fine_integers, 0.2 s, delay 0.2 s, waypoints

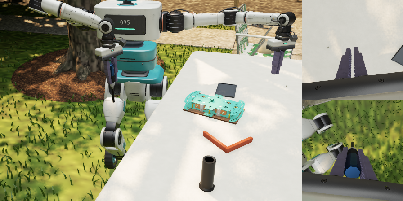R 311 -40 97, 1 2 -100, 84 -55 0, 28. L 123 751 99, 0 -1 -100, 43 -90 1, 8. Base. Camera 1542 328 658, -87 -13 -47, -14 99 -1
31107,-4033,9706,-27531,-14885,-240,2771,12288,75103,9929,30585,6890,-10,800,0,0,0

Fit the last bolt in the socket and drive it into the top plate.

31115,-4025,9824,-27534,-14881,-228,1776,8159,81039,7148,30678,6880,-9,900,4,-10,-4
